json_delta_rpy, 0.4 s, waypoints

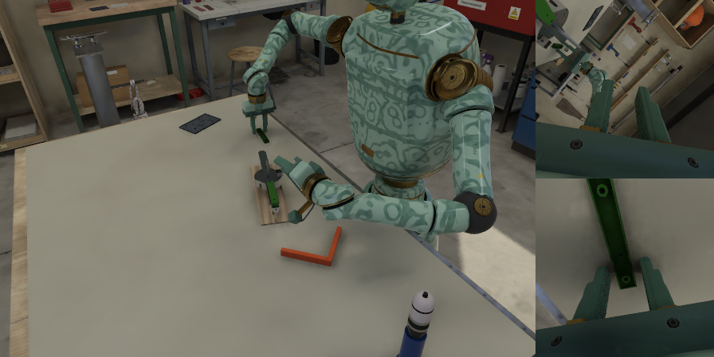R 337 -430 14, -1 0 -100, 99 -14 -1, 34. L 515 106 209, 11 -99 -6, 50 0 87, 25. Base. Camera 910 883 779, -34 -75 -57, -89 44 -5

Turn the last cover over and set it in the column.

{"right": {"position": {"x": -0.1, "y": -0.1, "z": 0.1}, "rotation": {"roll": 0.4, "pitch": -0.1, "yaw": 0.0}, "grip": 0.00}, "left": {"position": {"x": 0.0, "y": 0.0, "z": -0.1}}, "base": {"forward": 0.0, "left": -0.2, "turn_left": 0.0}}
